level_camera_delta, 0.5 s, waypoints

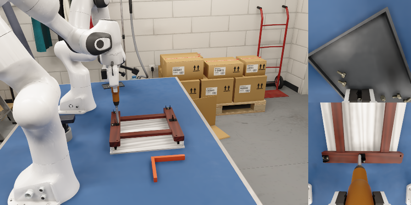R -181 383 1121, 1 100 1, 12 0 -99, 35. L -324 601 1859, 0 100 0, -16 0 -99, 6. Camera 618, -1 38 93, 100 3 0

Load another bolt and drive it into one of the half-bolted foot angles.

R500499500500500500465 L510500498500500500495
